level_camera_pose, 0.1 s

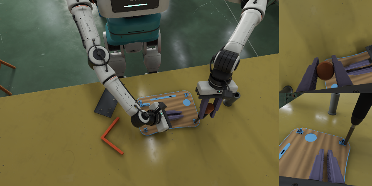R 203 844 289, 77 58 27, 33 0 -94, 10. L 279 694 239, 3 94 -35, -100 0 -7, 35. Base. Camera 871, 0 90 44, 100 0 0
R551711322577558527533500406010 L570673310503594465400500493035 B500500500

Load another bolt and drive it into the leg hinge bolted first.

R551712322577558527533500406010 L570675310503594465400500493025
